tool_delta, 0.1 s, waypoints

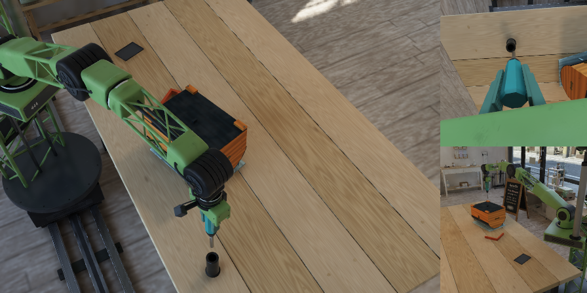R -33 1096 624, 0 100 1, -64 -1 77, 32. Base. Camera 1368, -1 77 63, 100 1 0

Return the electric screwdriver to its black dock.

R506491533500501499468 B500500500
